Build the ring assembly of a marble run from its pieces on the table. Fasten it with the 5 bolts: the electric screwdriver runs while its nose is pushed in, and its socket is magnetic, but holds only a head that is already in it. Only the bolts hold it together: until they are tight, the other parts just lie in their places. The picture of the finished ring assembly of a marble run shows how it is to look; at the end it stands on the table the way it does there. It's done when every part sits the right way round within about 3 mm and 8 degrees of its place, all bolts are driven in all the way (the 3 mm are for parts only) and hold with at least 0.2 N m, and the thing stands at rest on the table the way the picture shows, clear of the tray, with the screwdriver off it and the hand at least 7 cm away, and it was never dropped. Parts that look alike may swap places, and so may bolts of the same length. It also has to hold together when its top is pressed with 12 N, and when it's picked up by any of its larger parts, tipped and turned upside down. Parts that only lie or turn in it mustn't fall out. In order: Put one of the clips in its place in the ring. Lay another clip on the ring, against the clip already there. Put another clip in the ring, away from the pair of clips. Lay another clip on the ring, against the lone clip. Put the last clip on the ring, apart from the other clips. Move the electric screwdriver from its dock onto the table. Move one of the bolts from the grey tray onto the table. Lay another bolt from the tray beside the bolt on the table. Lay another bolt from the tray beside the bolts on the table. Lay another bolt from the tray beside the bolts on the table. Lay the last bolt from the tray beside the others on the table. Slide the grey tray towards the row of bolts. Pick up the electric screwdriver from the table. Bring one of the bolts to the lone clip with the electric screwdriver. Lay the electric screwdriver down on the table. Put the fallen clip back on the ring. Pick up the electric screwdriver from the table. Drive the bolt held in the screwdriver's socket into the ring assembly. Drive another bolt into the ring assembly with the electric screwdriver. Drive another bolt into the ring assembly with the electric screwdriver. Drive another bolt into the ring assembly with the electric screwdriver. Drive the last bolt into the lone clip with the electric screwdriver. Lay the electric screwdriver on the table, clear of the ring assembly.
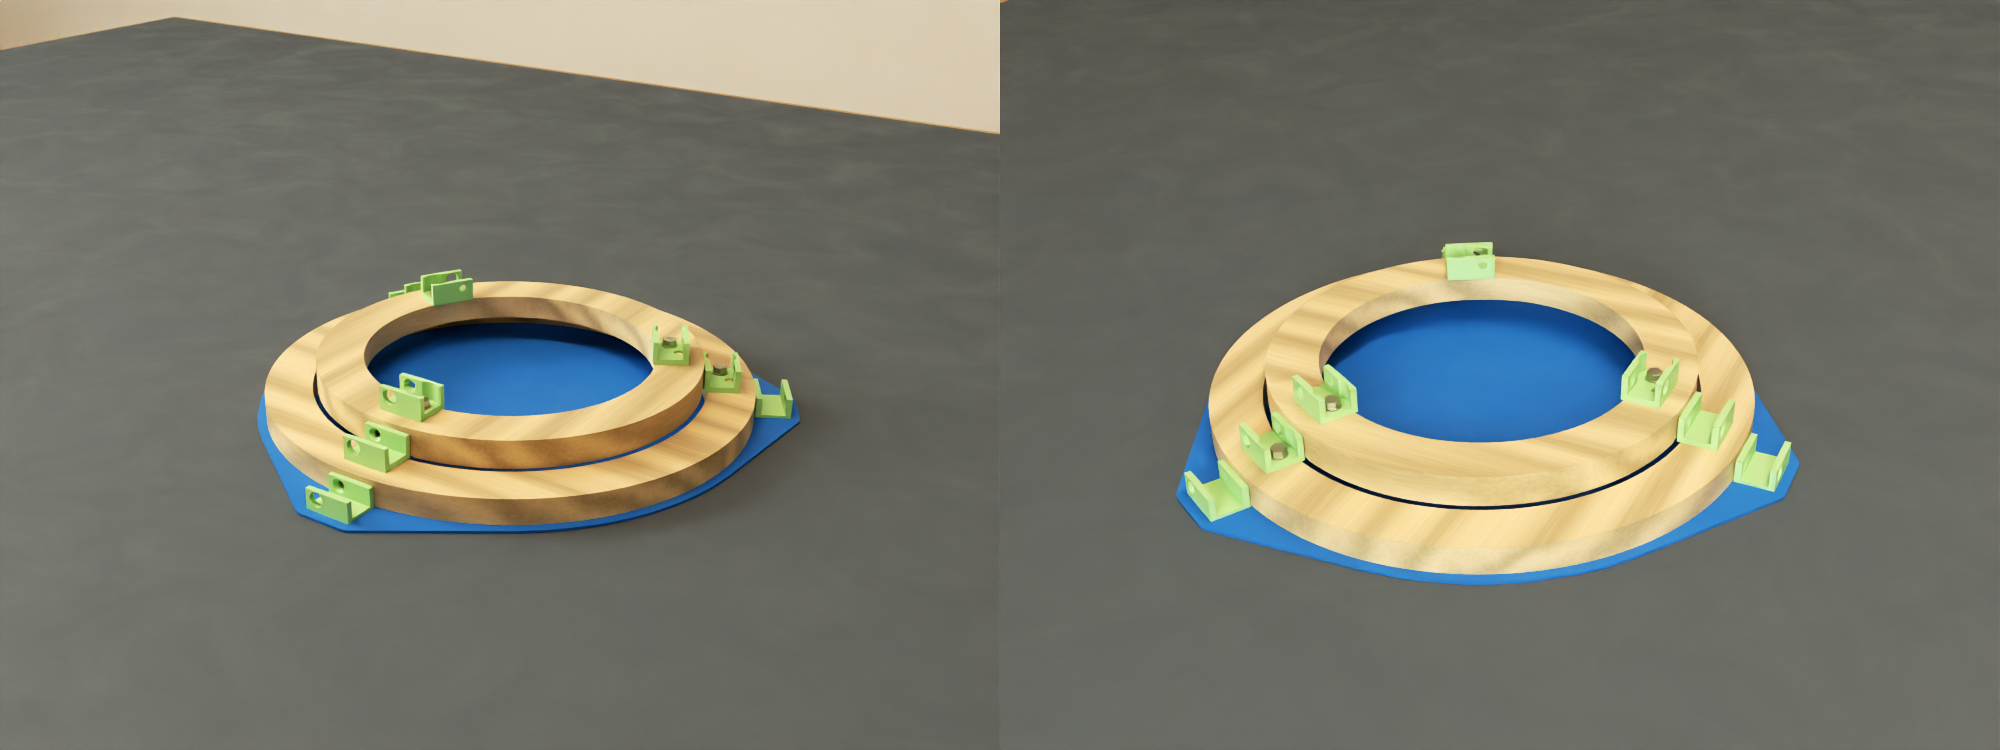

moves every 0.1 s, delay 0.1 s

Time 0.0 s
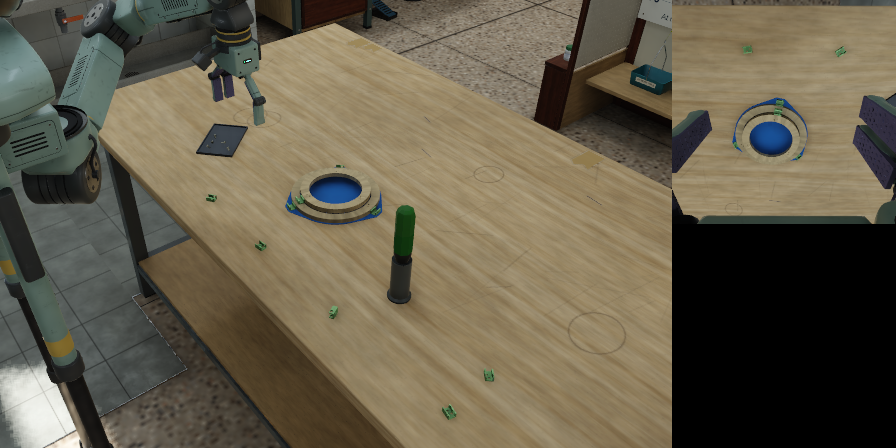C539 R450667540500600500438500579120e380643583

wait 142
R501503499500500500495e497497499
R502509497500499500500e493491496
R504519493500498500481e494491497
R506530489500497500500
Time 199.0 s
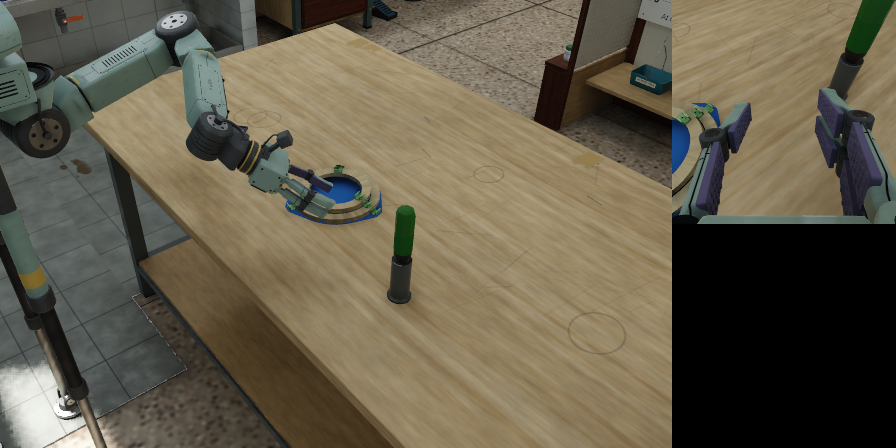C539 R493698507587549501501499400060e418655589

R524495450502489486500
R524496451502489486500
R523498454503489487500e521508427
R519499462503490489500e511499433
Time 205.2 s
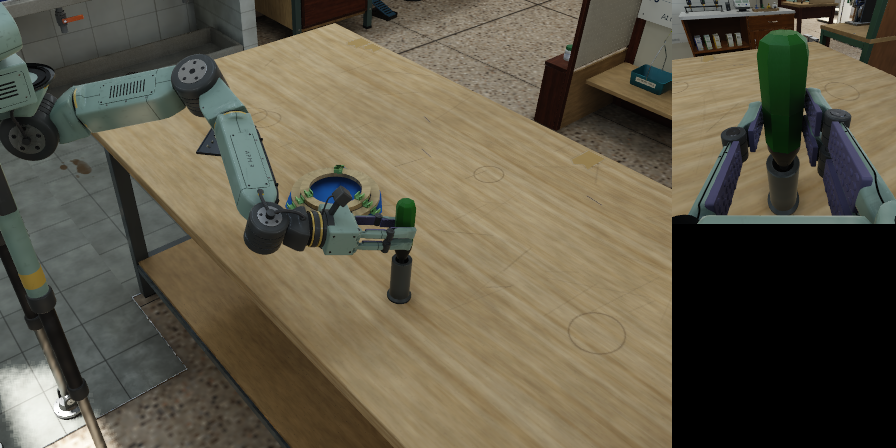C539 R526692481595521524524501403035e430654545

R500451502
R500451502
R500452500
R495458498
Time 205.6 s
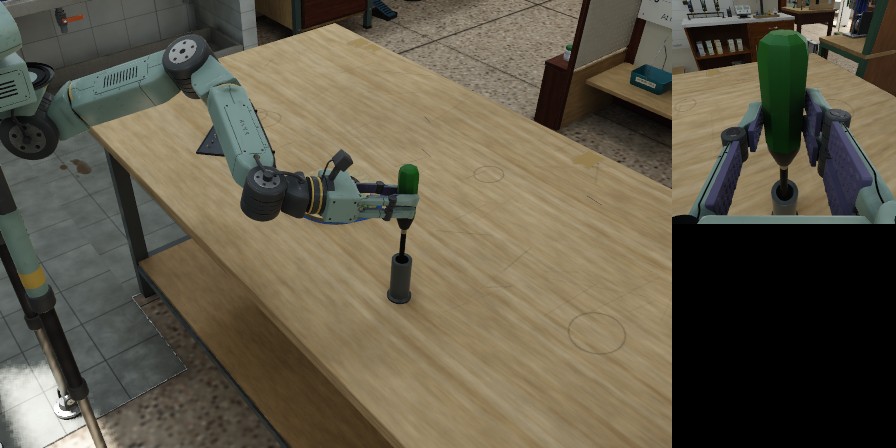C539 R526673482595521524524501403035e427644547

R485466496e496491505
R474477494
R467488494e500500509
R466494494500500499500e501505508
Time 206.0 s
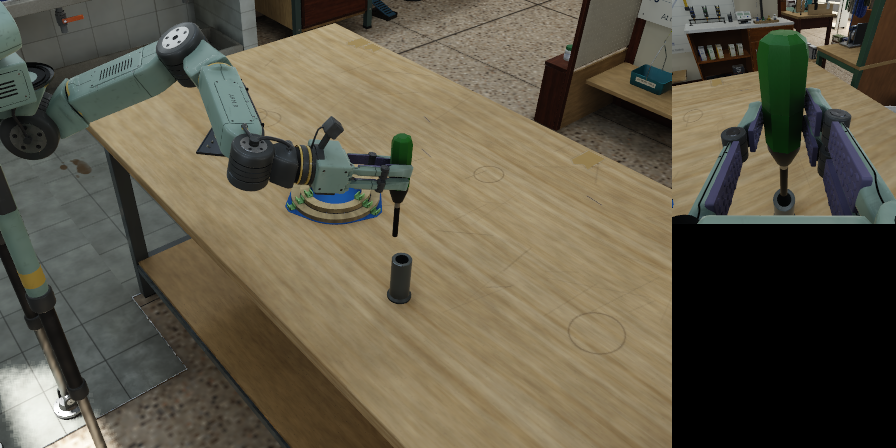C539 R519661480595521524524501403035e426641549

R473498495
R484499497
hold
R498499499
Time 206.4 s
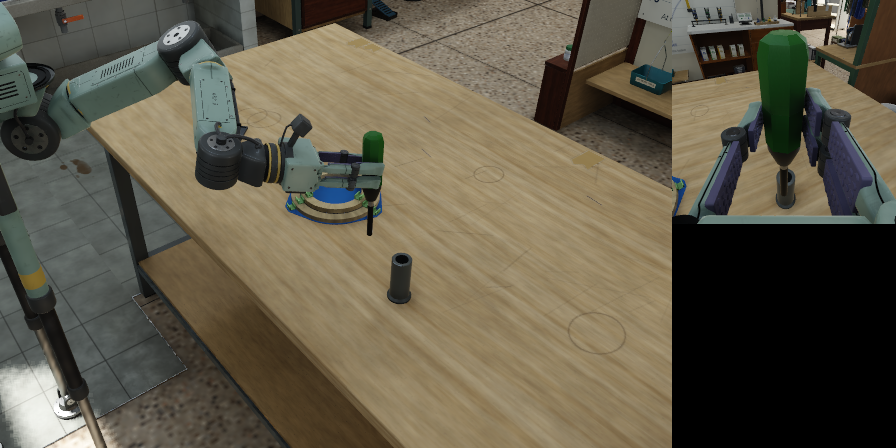C539 R510660478595521524524500403035e426642550

hold
hold
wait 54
R499500503500501501500
R498501509499502503500
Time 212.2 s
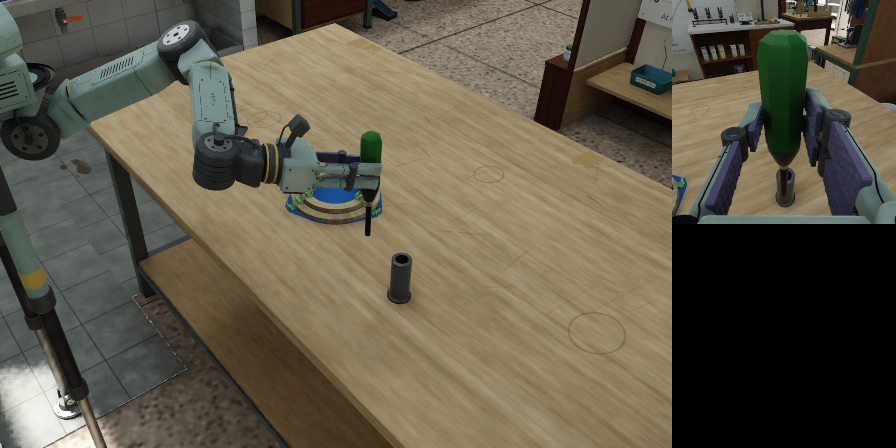C539 R510660478595521524524501403035e426642551

R497504520498504506500
R496506532498506510500e496509545
R495508541498509512500e494515557
R496509547498510514500
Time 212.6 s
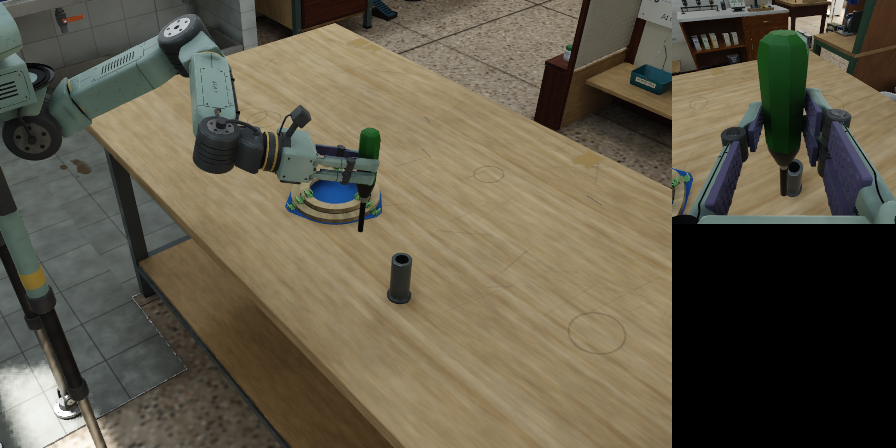C539 R508662487593532516517501401035e424645567

R495510549498510514500
R494512550499510515500
R493514550500510515500
R492516550500510516500
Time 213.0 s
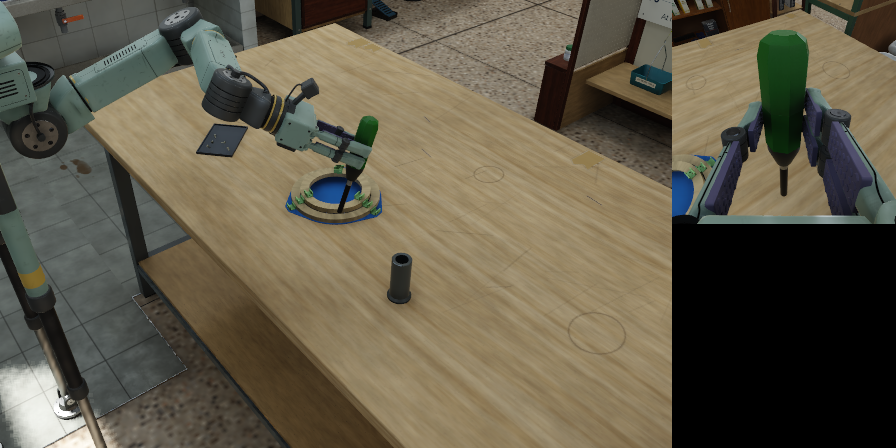C539 R506667507586550502503501400035e415648590

R492517550500510516500
R493519551501510515500
R493520553502510515500
R493520552502510515500
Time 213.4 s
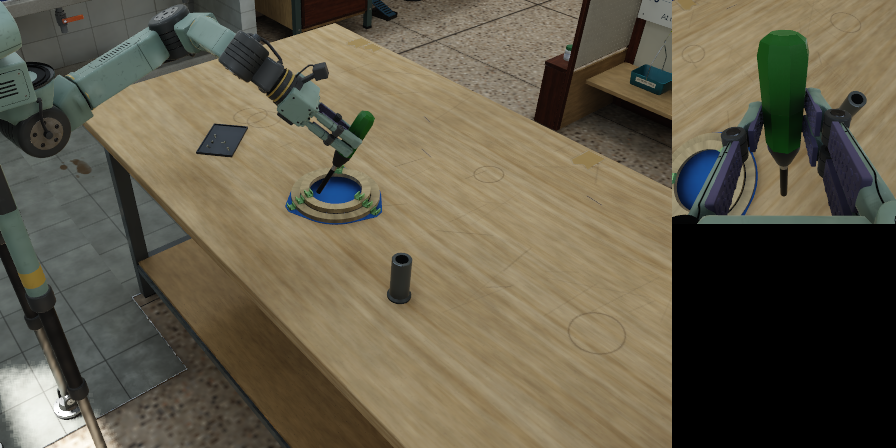C539 R503674528573568491488500401035e405655606

R494519551503510515500e480508521
R495521548503510515500
R495522548504510514500
R494522548504509514500
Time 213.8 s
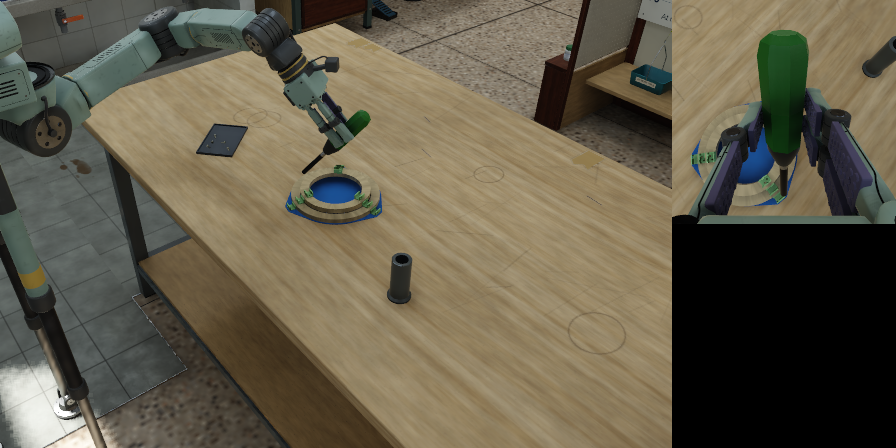C539 R500683548555582485474500404035e399659613

R494522550505509514500
R493522549505510513500
R492523548506510513500
R491524548506509513500
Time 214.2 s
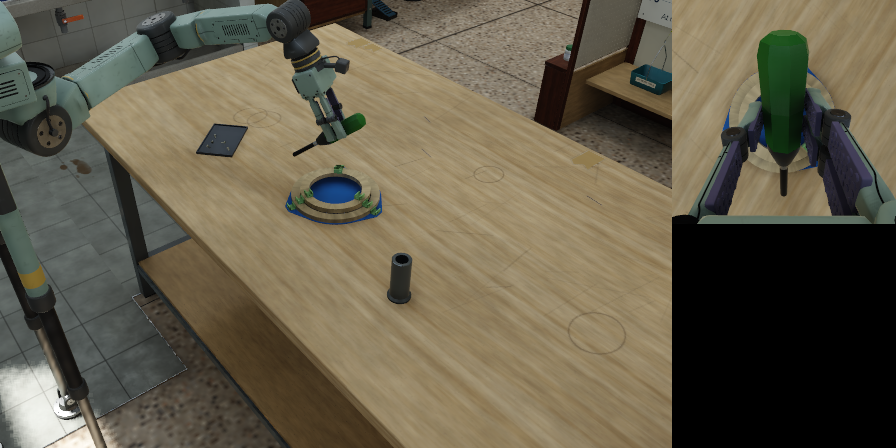C539 R498693568536592484460500408035e397662615

R492523548507509513500
R493523547508509512500
R494522545508509512500
R494522546508509512500
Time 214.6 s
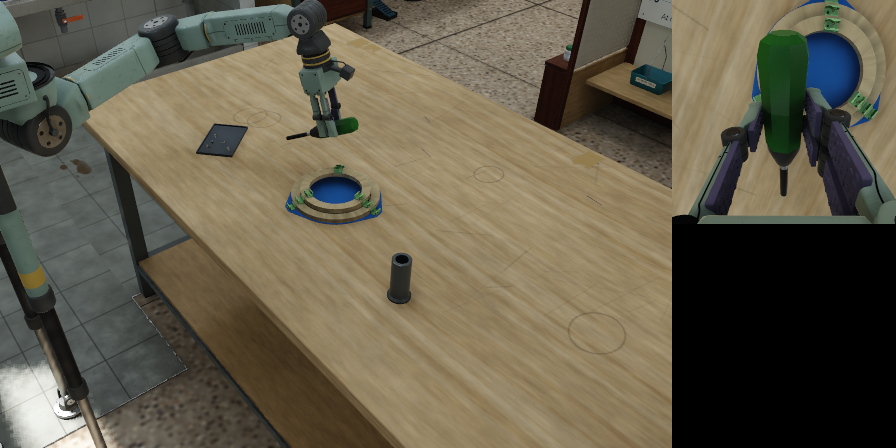C539 R495703588517598490448500414035e398663614

R494524546508509512500
R492526546509509511500
R492526546510509510500
R492525549510509510500
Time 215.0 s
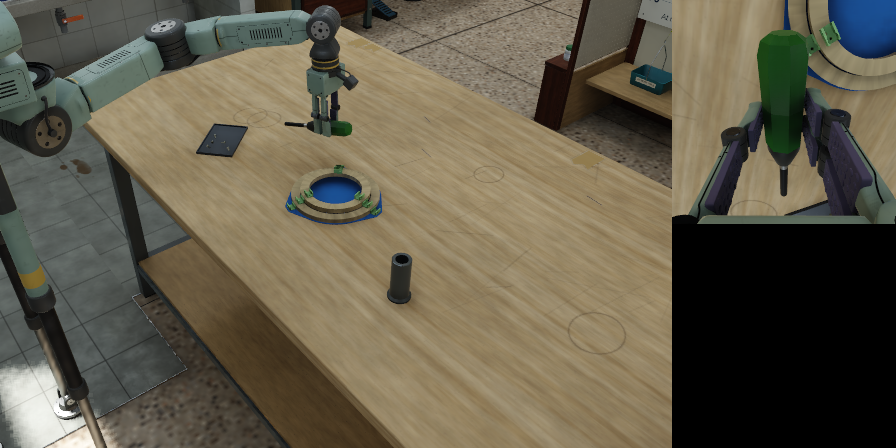C539 R492714607500600499437499422035e402665611

R493524546509509509500
R494523538508507508500
R496520526507505506500
R498517514505503503500
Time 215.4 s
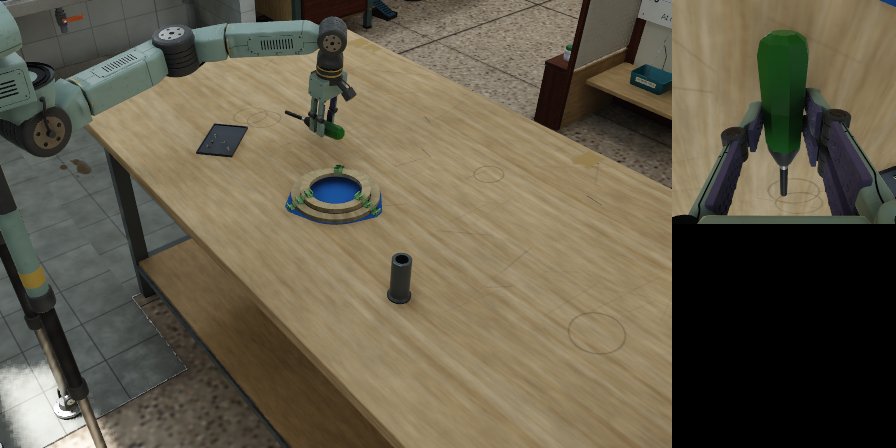C539 R489724624488599511429499429035e406668608

R499513507503502501500
R499507502
R499503501
hold
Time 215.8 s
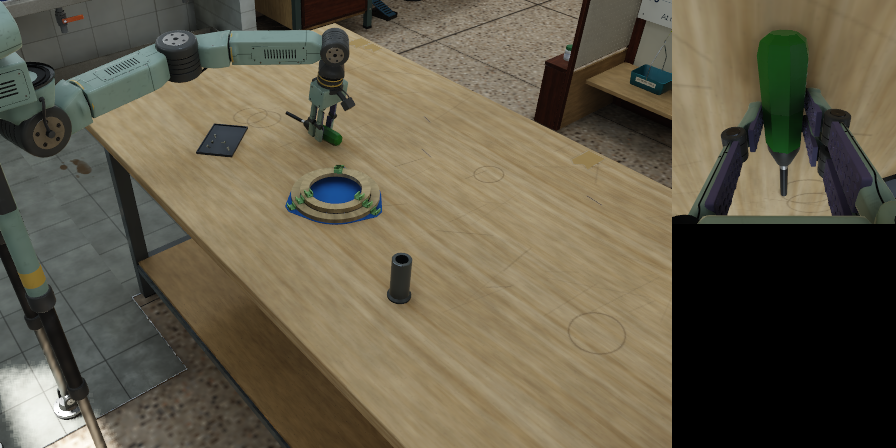C539 R488729627487598514427500431035e406670609

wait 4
R500499500
R500500500
R500502500
R500502500
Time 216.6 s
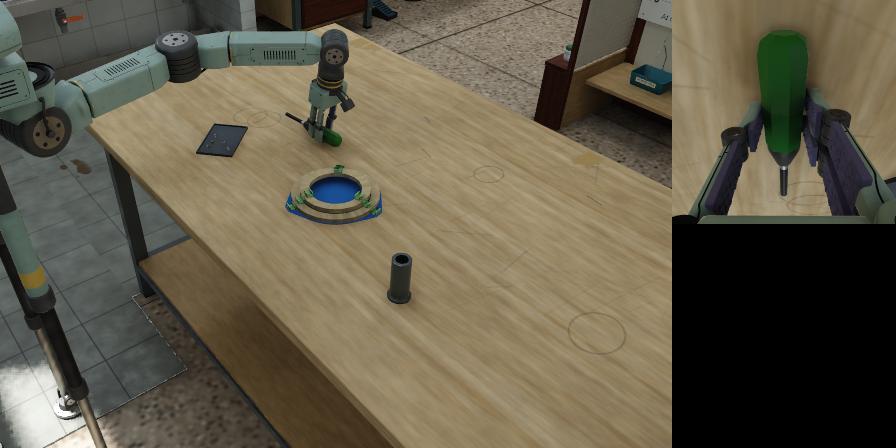C539 R488730627487598514427500431035e406670609

R501502500500500501500
R501502500
R500502499
hold
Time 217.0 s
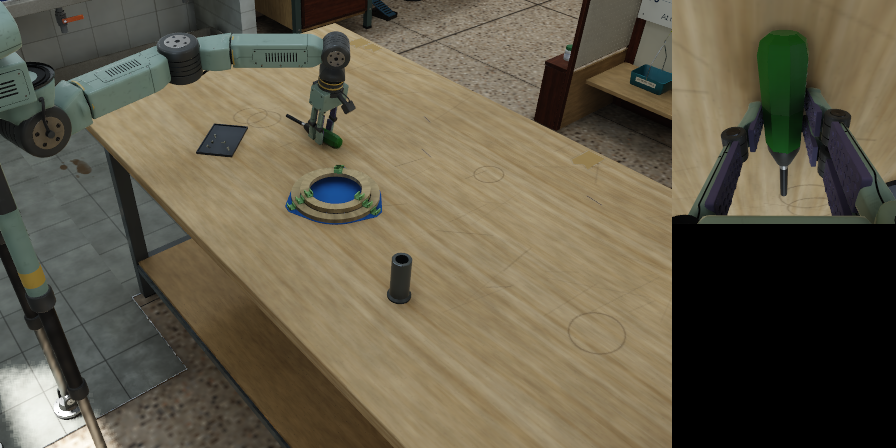C539 R488731627486598515428500431035e407671608

hold
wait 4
R500502500499500500515
hold
hold
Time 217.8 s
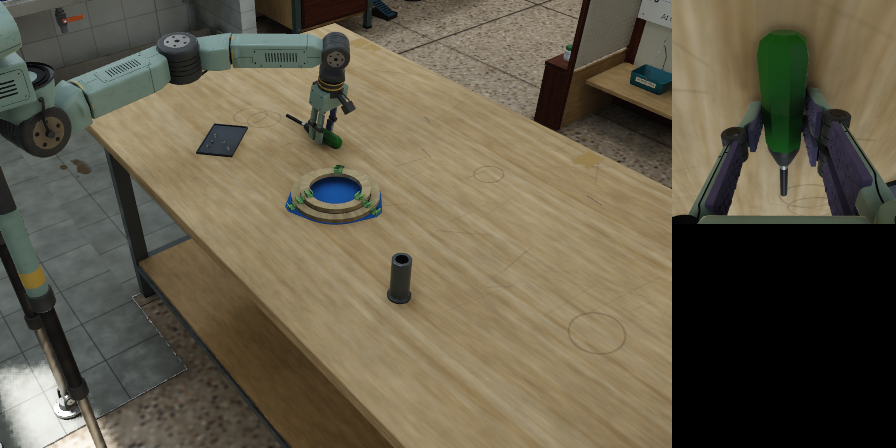C539 R488731627486598514427500431039e407671608

hold
hold
hold
hold
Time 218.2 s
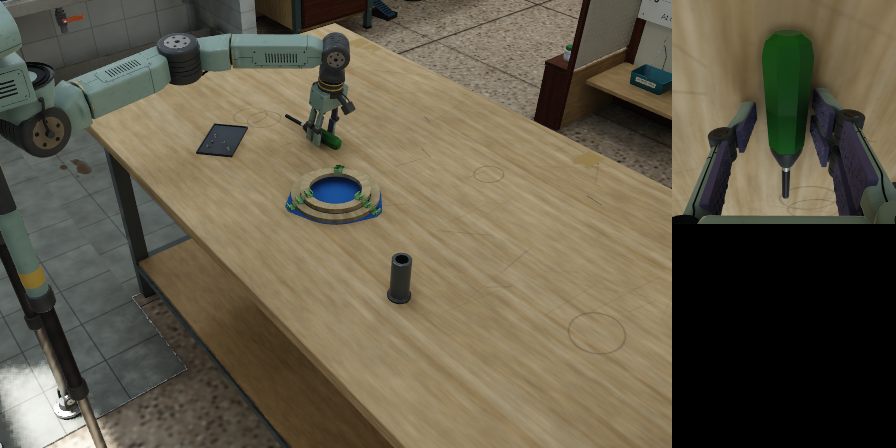C539 R488731627486598514427499431050e407671608

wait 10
R500496500
R500491500
R500484500
R499479500500499500500
R499477500500495500500
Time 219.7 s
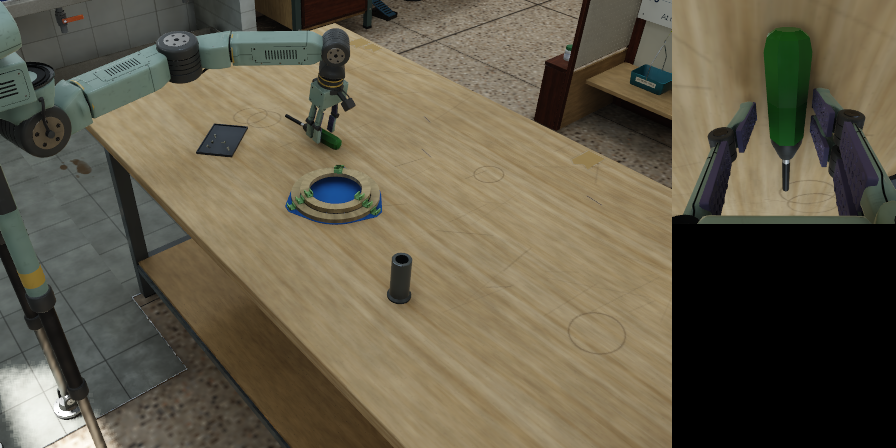C539 R488727627486598514427500431050e407668608

R498479500500490500504
R497486502500482500500
R494492505500474500500
R493497507500468500500
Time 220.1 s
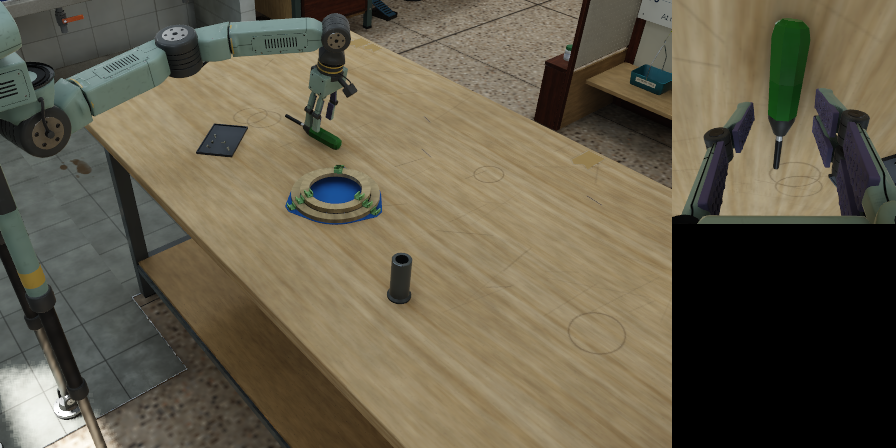C539 R487720628484598511442500419054e408666606

R493500506500466501500
R493501505500465501500
R493501505501465500500
R492500507501464500500
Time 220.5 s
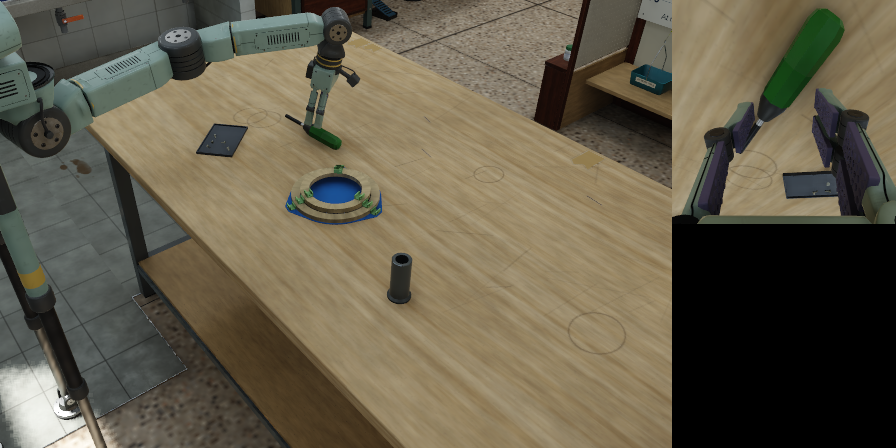C539 R484719630480598502486499401054e409667605

R492500507500464500504
R493501506500464500500
R493501505500465500500
R493501505500465501500
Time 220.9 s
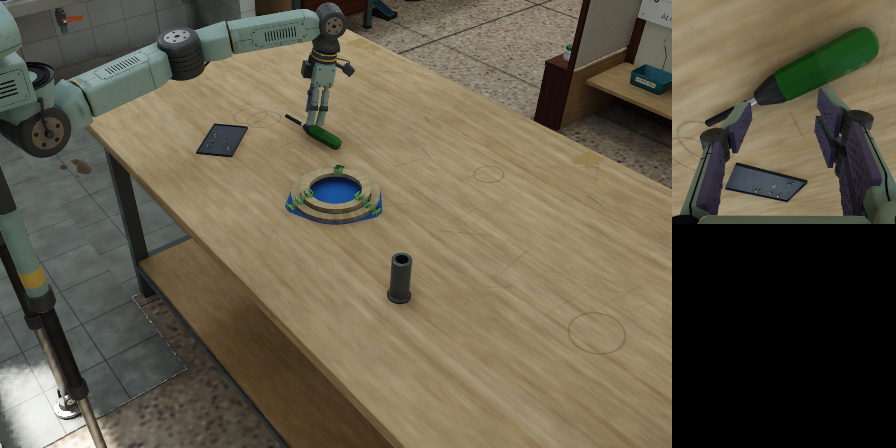C539 R481719633481598493537500407058e407667607

R493501506499465501500
R494501506500464500500
R494500507500465500500
R493500507500464500500
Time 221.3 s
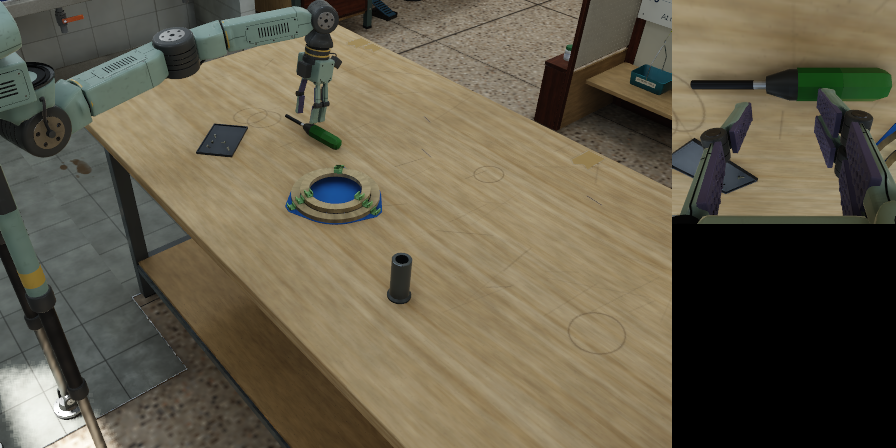C539 R478720635487598484581501441058e402668612

R493501508499464500505
R493502507499466500500
R494502506497467500500
R493502506494469500497e482510513
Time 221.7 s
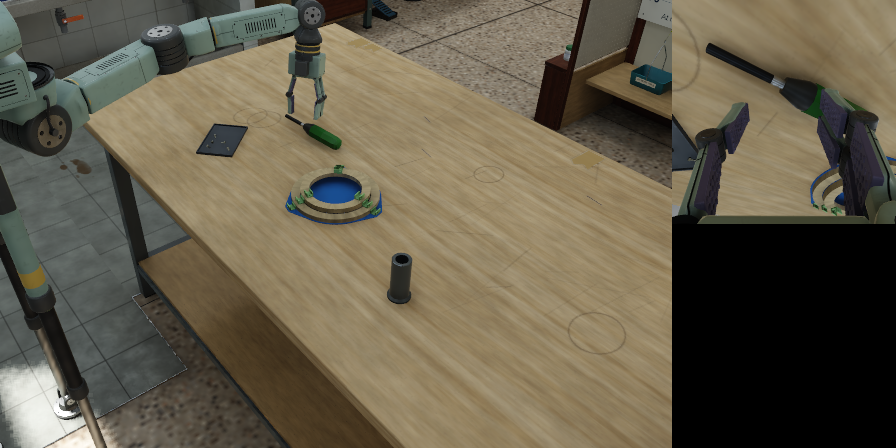C539 R476720638496598479598500481063e393669619

R493503507492472500500
R493504507489475499500
R494503506488477498507
R494505507487478497500
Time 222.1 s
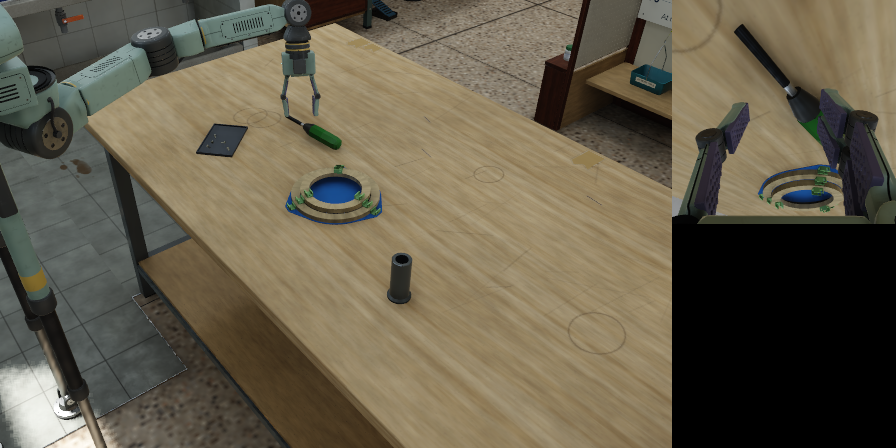C539 R473721641507594467598500520063e386674623

R493507508487477496500
R493507508487477494500
R493506506489478493500
R495508505490479493500
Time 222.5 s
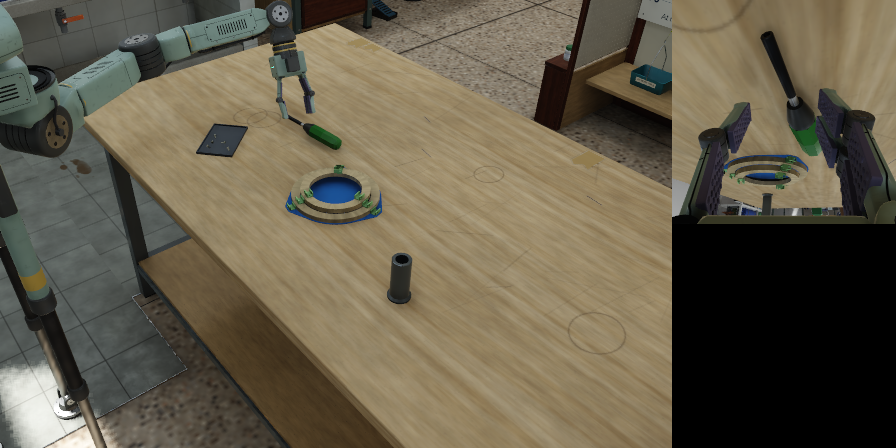C539 R471724643525587456587500550060e373681629

R497509504491482494500
R501509501494488495500
R502509499497493497500
R502507497
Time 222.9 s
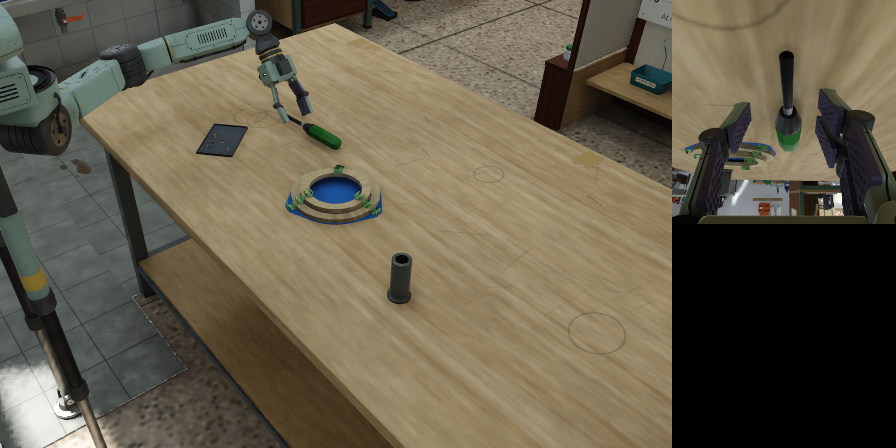C539 R470727644541579455573500568060e364688632

R501505498
hold
hold
hold
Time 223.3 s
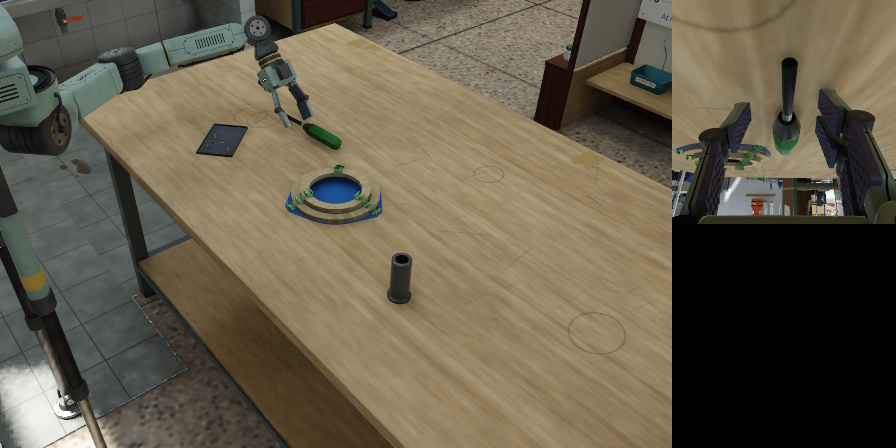C539 R470729644542579456572500569060e363689632

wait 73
R499497501
R497493501
R495488503500501500500
R494485502500503500500
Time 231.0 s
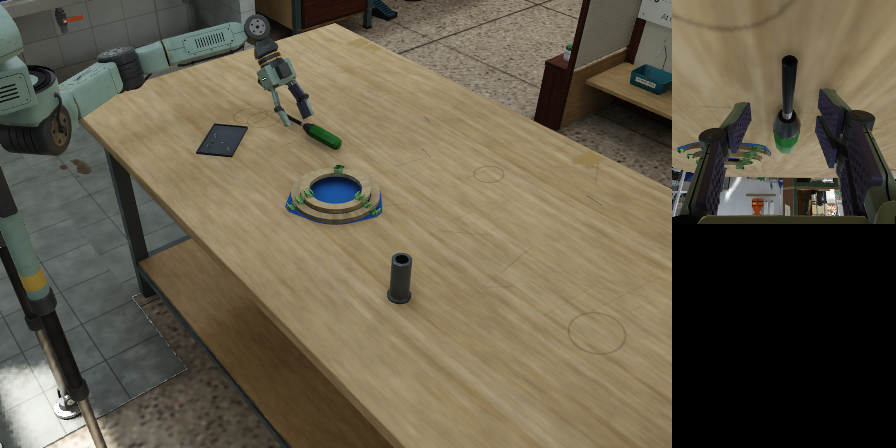C539 R470727644542579456573500569060e363688632

R491484501501508501500
R488488498503514502504
R485493495505520503500
R484496494505524504500
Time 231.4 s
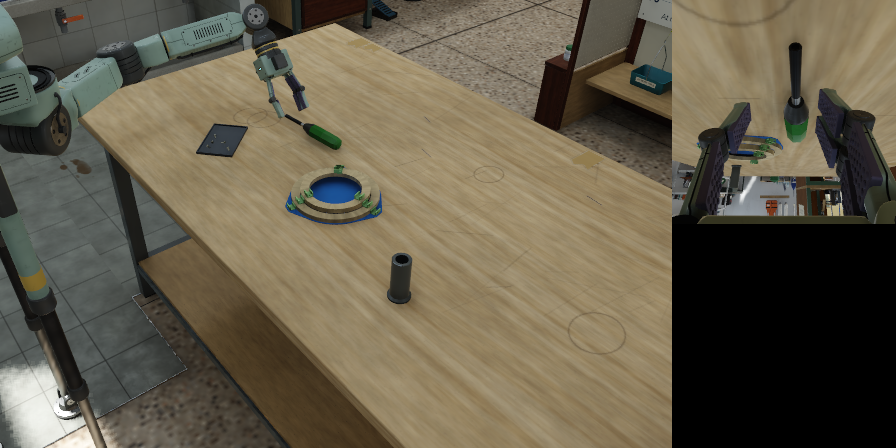C539 R466722644535581452581499558065e365683632

R483497494506526504500
R483497494506526503500
R483496494507525502500
R483494494507525502500
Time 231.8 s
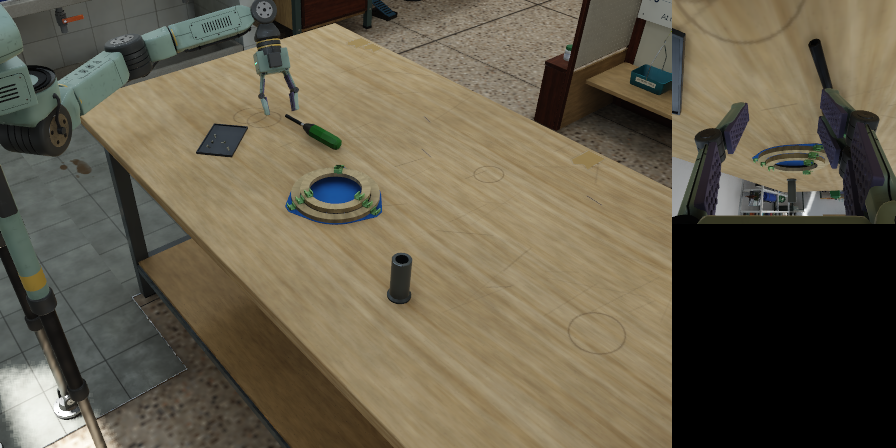C539 R459720642513586451597500526064e371679630

R483492493507526501503
R483492493507526501503e500479499
R483491494507526500503e495470499
R482490494507526499497e493466498
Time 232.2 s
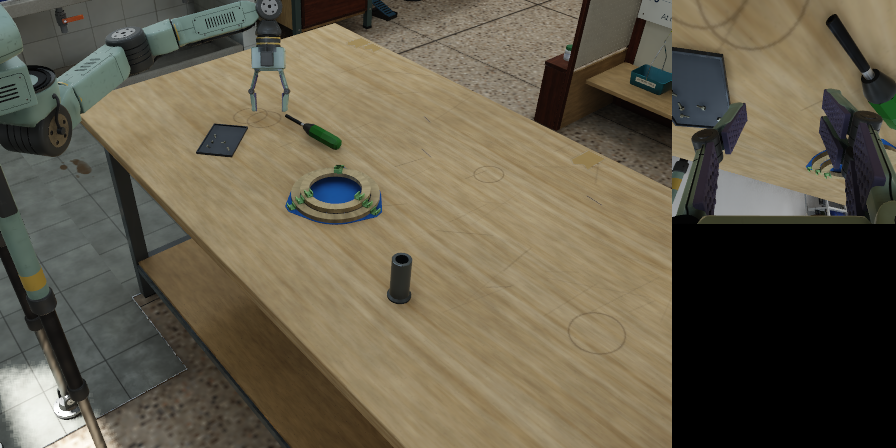C539 R452717639496591458599500489068e371670630

R483492494506525499500e491473499
R483492494506525498500
R483491494506525497500e486476499
R482493493505526497500
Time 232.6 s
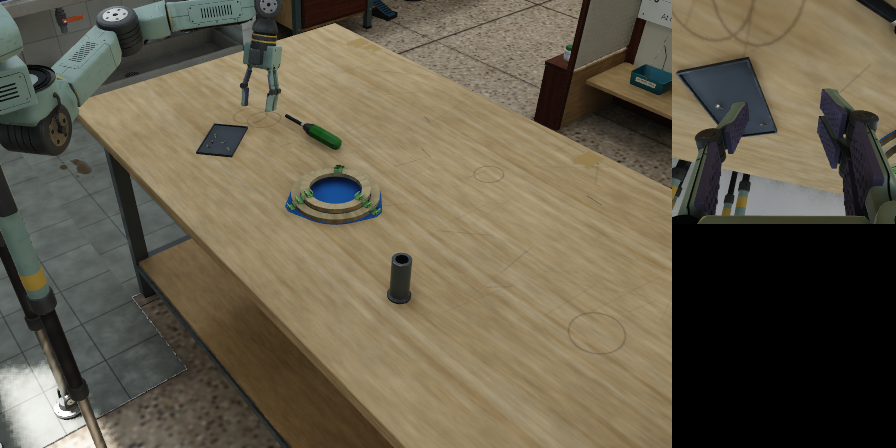C539 R445714636485594471589500455064e366661630

R483491494505526497500
R483490494505526496500
R483491493505525495500
R484492493504525495500
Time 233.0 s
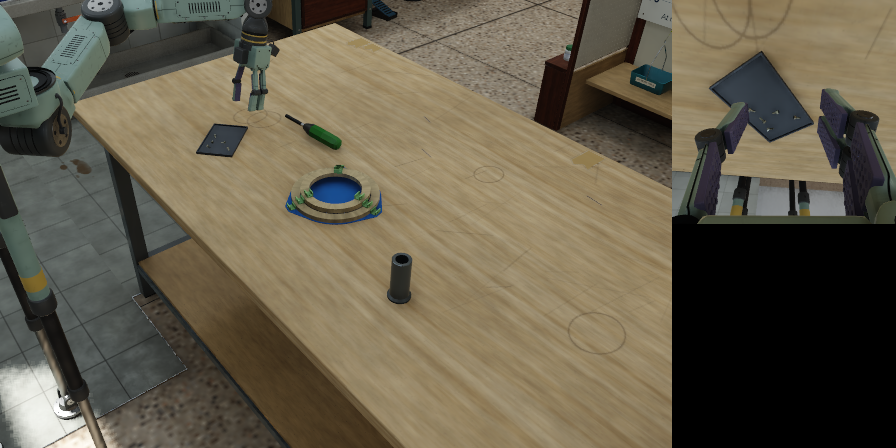C539 R437710634482597484567500425064e357655630

R484493494503525495500
R484493494502525494504
R484492493502525494500
R484492493502526494500
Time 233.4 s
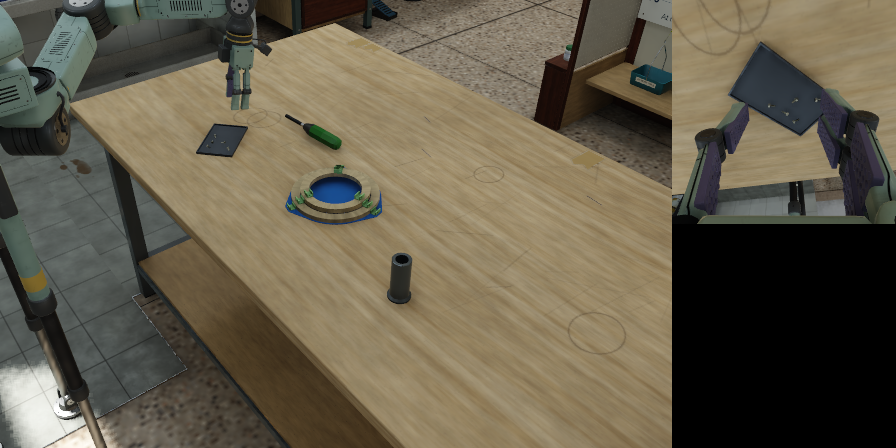C539 R431707631487599495536500407067e347653630

R485492493501525494497
R485493493500524494500
R486492493500523494500
R488493494500520495500
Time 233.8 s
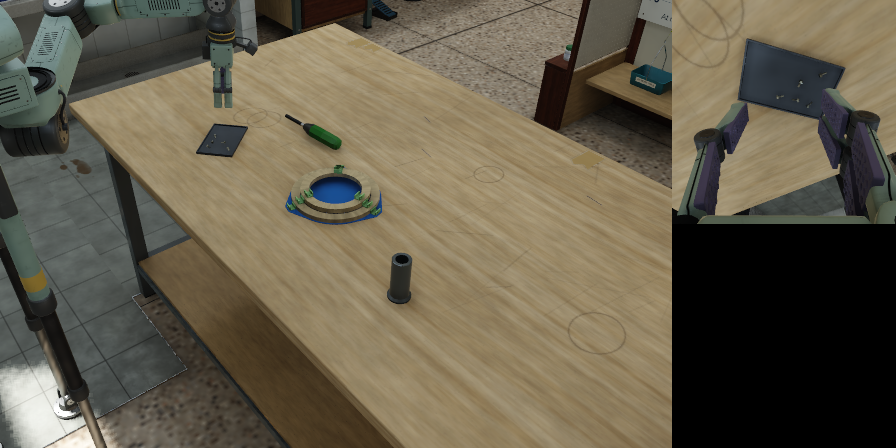C539 R424704628495600500501500400065e336654630

R491495496499515496500
R495497498499509498500
hold
R500500500500501500500
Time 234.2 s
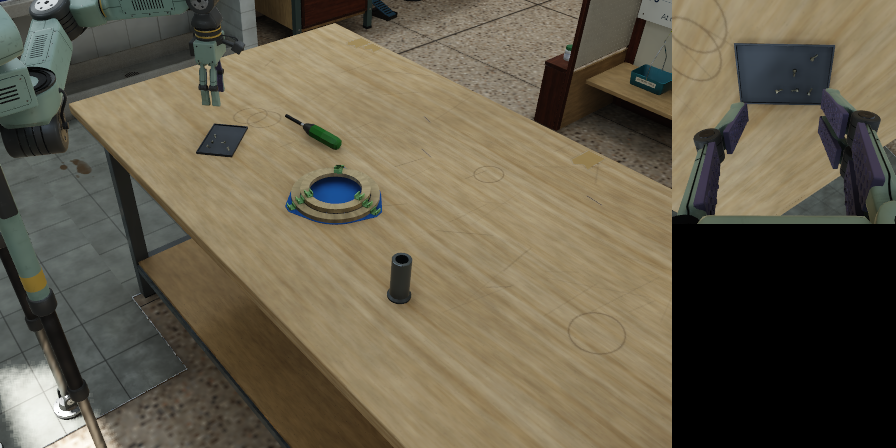C539 R421702627500600500482500402065e332656630

hold
hold
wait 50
R499501500500500500497
R499504499
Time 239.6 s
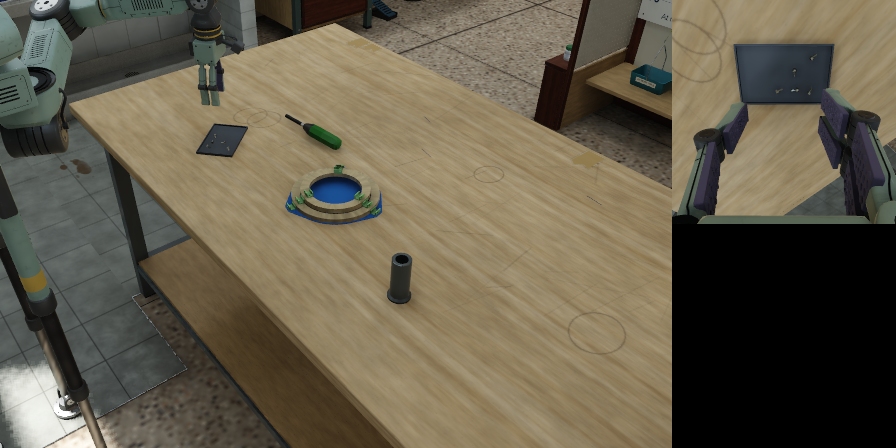C539 R421702627500600500482500402065e332656630

R498509499500501500487
R496516498500502500500
R495521498500502500482
R494524497500502500500
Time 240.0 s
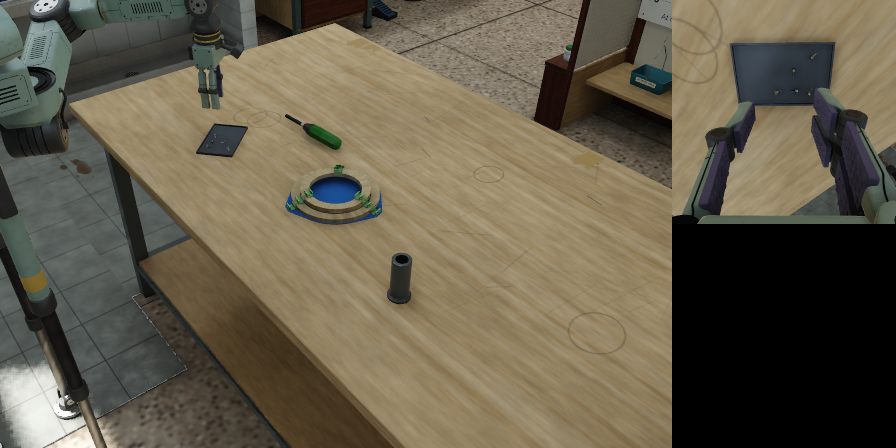C539 R420707626500600500480500402051e330659631

R494527497500502500480
R494527497500502500500
R494525498500502500483
R495524497499503500500
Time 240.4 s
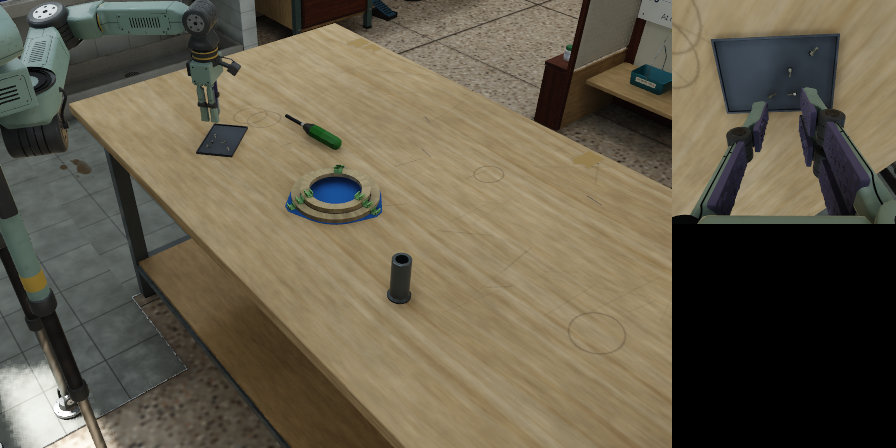C539 R418717625500600500478500403025e327664631

R495520497500502500491
R497514498500501500500
R497509499
R499504500
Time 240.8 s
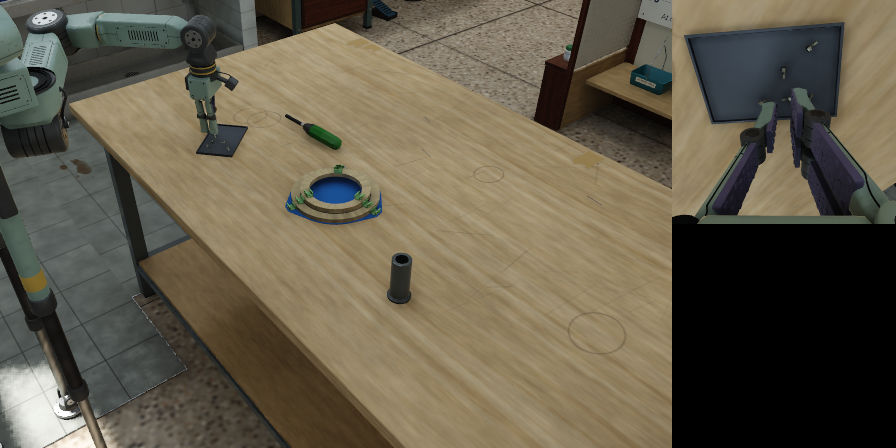C539 R416725624500600500475500403012e326667632

hold
hold
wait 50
R502501500
R505502499
